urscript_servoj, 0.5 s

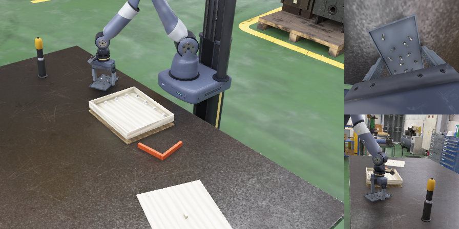R joints 35 41 97 0 42 -62, 402 -238 23, 0 1 -100, 45 -90 -1, 96. Torso joints 430. Base. Camera 1514 1369 1062, -60 -59 -54, -73 68 5
servoj([0.6109, 0.7205, 1.6994, 0.0074, 0.7253, -1.0761])
rq_move(33)
set_torso([0.430])
set_base([0.000, 0.000, 0.0000])

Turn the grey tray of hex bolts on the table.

servoj([0.6382, 0.7157, 1.7287, 0.0067, 0.6952, -1.4162])
rq_move(56)
